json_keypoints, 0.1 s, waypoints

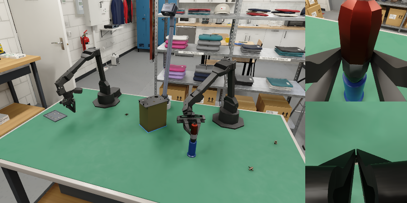R 375 -527 840, -8 31 -95, -89 -44 -7, 2. L 478 273 899, 89 30 -34, 31 -95 -2, 33. Camera 1341 318 1507, -85 -26 -45, -29 96 0
{"right": {"points": [385.1, -564.9, 953.2, 384.8, -522.5, 840.4, 365.4, -532.1, 838.9]}, "left": {"points": [371.0, 236.3, 940.1, 486.1, 247.5, 898.7, 469.5, 297.7, 899.9]}}

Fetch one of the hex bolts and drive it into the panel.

{"right": {"points": [384.3, -482.7, 969.5, 378.8, -420.2, 866.7, 360.9, -428.9, 864.3]}, "left": {"points": [371.1, 236.3, 1028.0, 485.5, 249.9, 986.6, 470.5, 295.4, 987.7]}}
